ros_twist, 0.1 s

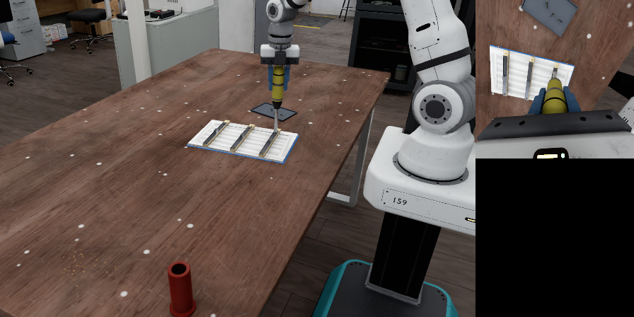R -109 -461 177, 1 0 -100, -43 90 0, 34. Base. Camera 979 -30 603, -76 -40 -51, -46 89 0

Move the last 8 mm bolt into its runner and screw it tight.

twist: {linear: {x: -0.013, y: -0.004, z: -0.003}, angular: {x: 0.00, y: 0.00, z: 0.00}}
gripper: {position: 0.000}
cmd_vel: {linear: {x: 0.000, y: 0.000}, angular: {z: 0.00}}
